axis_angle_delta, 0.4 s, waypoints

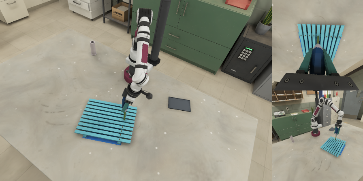R 364 152 154, 9 -24 -97, 94 34 0, 34. Camera 809 435 902, -59 -30 -75, -54 84 9

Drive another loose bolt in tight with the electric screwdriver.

position: 0.0 0.0 -0.3; rotation: 0.21 -0.14 -0.97 0.3; gripper: 0.0
